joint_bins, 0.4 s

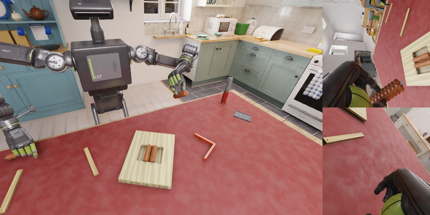R joints 22 111 -71 125 51 0 20, 286 -412 78, 8 -5 -100, 87 49 5, 26, tips 15 19 124, 15 75 126, 7 44 74, -10 41 66, -22 39 60. L joints 24 69 4 123 102 -71 -65, 424 279 325, 65 -4 -76, 0 100 -6, 9, tips 16 -29 124, 15 -61 126, 6 -45 63, -10 -43 56, -22 -42 51. Torso joints 404. Base. Camera 944 -78 681, -72 37 -58, 43 90 3

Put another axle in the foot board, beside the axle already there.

136 155 84 111 142 164 144 67 128 128 128 128 128 128 128 128 128 128 128 128 128 128 128 186 86 43 119 99 98 139 0 128 128 128 128 128 128 128 128 128 128 128 128 128 128 128 128 128 128 128
